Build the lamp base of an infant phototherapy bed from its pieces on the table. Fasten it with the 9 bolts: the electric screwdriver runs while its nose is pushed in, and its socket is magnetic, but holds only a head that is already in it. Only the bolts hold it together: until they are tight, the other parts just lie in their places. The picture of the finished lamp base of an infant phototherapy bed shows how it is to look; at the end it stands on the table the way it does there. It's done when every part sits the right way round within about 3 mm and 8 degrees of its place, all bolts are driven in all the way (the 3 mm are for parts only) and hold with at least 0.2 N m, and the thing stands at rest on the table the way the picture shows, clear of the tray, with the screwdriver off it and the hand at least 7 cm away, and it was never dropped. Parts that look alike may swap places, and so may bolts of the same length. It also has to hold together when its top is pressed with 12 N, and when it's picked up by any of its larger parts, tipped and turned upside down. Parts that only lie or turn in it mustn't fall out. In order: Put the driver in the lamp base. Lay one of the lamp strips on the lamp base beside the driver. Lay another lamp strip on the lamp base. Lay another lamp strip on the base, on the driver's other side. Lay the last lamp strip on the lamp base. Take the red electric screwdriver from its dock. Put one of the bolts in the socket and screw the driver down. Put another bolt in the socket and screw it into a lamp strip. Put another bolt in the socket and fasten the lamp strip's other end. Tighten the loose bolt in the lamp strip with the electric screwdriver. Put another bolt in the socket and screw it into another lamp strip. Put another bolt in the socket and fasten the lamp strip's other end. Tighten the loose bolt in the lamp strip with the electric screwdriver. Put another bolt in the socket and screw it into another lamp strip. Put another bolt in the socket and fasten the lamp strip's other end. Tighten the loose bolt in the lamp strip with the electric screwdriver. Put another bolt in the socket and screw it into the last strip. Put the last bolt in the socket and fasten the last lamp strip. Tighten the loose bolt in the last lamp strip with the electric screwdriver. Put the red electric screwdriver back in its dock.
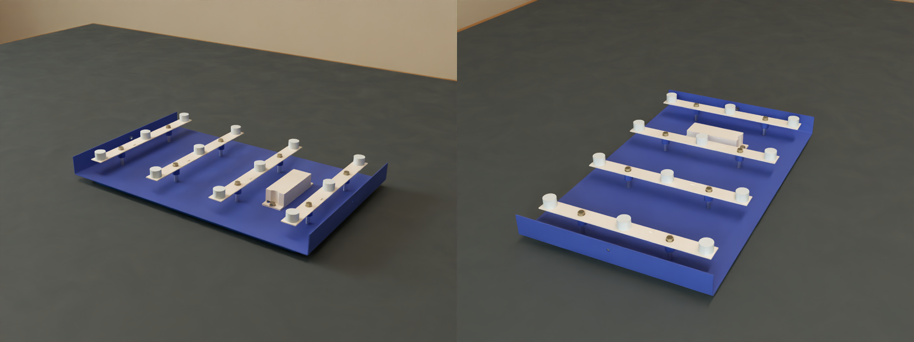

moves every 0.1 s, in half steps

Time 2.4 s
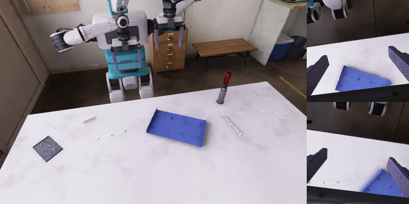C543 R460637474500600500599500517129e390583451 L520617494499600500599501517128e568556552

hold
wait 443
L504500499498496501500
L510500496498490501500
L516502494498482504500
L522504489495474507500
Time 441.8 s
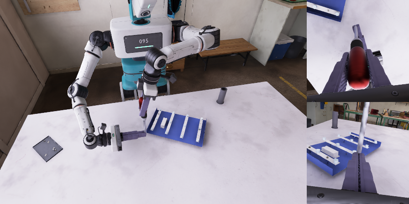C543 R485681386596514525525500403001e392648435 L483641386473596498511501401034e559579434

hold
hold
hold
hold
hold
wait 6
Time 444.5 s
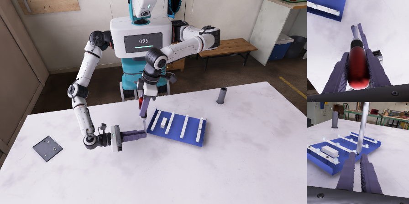C543 R485682386596514525525500403013e392648434 L483641386473596498511501401034e560579434

R483500496498498501500 L501494502
R465502493494498505500e482482495 L503492503500502500500
R445504492489498509500 L507490505500504500500
R423506490483496517500 L519492510499508498500
R409508490479494524503 L533498519499514498500
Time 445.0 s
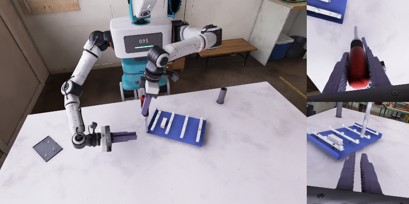C543 R470683384593527525528493404013e385643434 L486639388473596499507500400034e562579435

R399510490476492527500 L546504526500520500500
R396512490474490528500 L555508532502524499500
R396512490474490528500 L561508537502526499500
R396510487474490528495 L563508538502528499500
R394510489475488530500 L564512537503526500500
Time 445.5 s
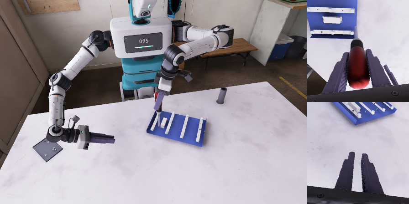C543 R441686380580556522540478411016e373632436 L502642397474596505482501402034e576581440

R393508487475488530500 L560516532501524502500e549510526
R393508487475486530504 L551518528500522500500
R394508489478484530500 L538520522500518500500
R393508490479484531500 L523524514502510499500
R392508488479484531500 L511526509502506499500
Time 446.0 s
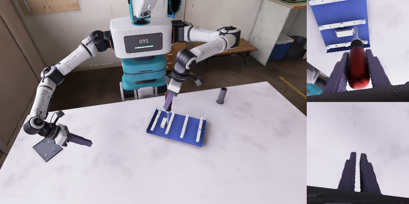C543 R411688376557580516559473424010e366623439 L513648403475596510467501406034e586585446

R393508487479482531500 L501520504
R392508486479482531500 L498512501
R390506487482482531500
R388504487485482532500 L498500501
R389504485486480533500
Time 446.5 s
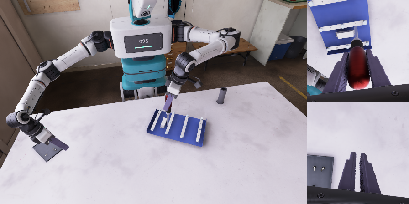C543 R383690372532594509577480439010e362617441 L513651404475596510466501406034e587586446

R392504486486480533500
R397504486488480532500
R405508485489482530500
R424514489491486524500
R447518494493490517500
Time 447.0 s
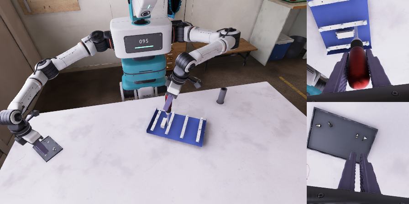C543 R356692368504600502589497455010e361615441 L512651404475596510466501406034e587586446

R470520497495494510500
R487518498
R497512500
hold
hold
hold
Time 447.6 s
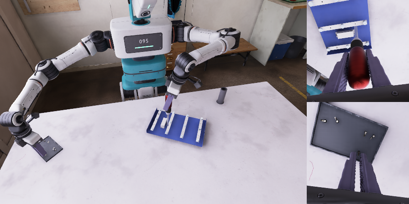C543 R352696368500600500591500458010e361616441 L512651404475596510466501406034e587586446

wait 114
L500500500
R501502502 L502502499
R504506505 L503504500
R504510507 L503506500
R504514507 L503508500
